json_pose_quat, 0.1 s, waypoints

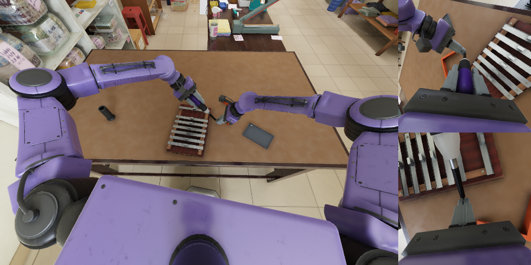R 530 -20 54, 2 48 -88, 100 -5 0, 2. L 536 94 169, -2 -64 -77, -43 70 -57, 31. Base. Camera 114 12 665, 47 9 -88, 19 -98 0
{"right": {"position": [0.530, -0.020, 0.054], "rotation": [0.172, -0.703, -0.666, -0.179], "gripper": 0.002}, "left": {"position": [0.536, 0.094, 0.169], "rotation": [0.082, 0.204, -0.919, 0.328], "gripper": 0.031}, "base": [0.000, 0.000, 0.000]}

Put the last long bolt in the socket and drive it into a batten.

{"right": {"position": [0.530, -0.018, 0.056], "rotation": [0.173, -0.703, -0.666, -0.181], "gripper": 0.000}, "left": {"position": [0.536, 0.094, 0.170], "rotation": [-0.023, -0.082, -0.936, 0.341], "gripper": 0.021}}
